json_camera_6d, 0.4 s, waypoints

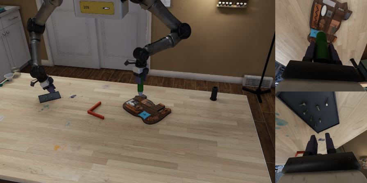R -608 -14 1801, 36 68 64, -18 -62 76, 26. L 19 -71 1579, 0 84 54, 64 -41 65, 37. Base. Camera 1780, 0 -85 -53
{"right": {"position": [-0.608, -0.014, 1.801], "rotation": [-0.915, 0.390, 0.104, -0.177, -0.620, 0.765], "gripper": 0.026}, "left": {"position": [0.019, -0.071, 1.579], "rotation": [-0.770, -0.344, 0.537, 0.638, -0.413, 0.650], "gripper": 0.037}, "base": [0.000, 0.000, 0.000]}

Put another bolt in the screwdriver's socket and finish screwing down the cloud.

{"right": {"position": [-0.642, -0.007, 1.818], "rotation": [-0.853, 0.503, -0.138, -0.414, -0.492, 0.766], "gripper": 0.026}, "left": {"position": [0.020, -0.072, 1.578], "rotation": [-0.770, -0.343, 0.537, 0.638, -0.413, 0.650], "gripper": 0.000}, "base": [0.000, 0.000, 0.000]}
